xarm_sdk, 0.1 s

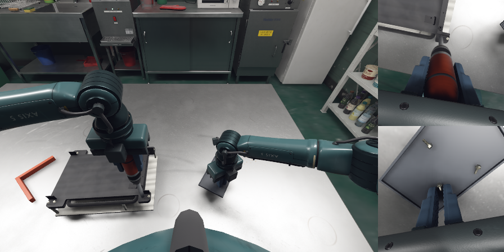R 442 -118 775, -2 -2 -100, 48 -88 0, 9. L 362 142 1000, 1 0 -100, 3 -100 0, 34. Base. Head 0 44. Camera 110 0 1376, 72 0 -69, 0 -100 0
right.set_servo_cartesian([441.7, -117.5, 775.3, 179.8, 1.7, 28.6])
right.set_gripper_position(73)
left.set_servo_cartesian([361.5, 142.2, 1000.5, -179.9, -0.7, 1.8])
left.set_gripper_position(263)
base.move(0.0, 0.0, 0.0)
head.move(0.1, 43.9)

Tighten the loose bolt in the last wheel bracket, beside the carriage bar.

right.set_servo_cartesian([442.1, -118.3, 773.4, 179.6, 1.9, 28.6])
right.set_gripper_position(74)
left.set_servo_cartesian([361.6, 142.4, 996.2, -179.9, -0.3, 1.8])
left.set_gripper_position(186)
base.move(0.0, 0.2, 0.0)
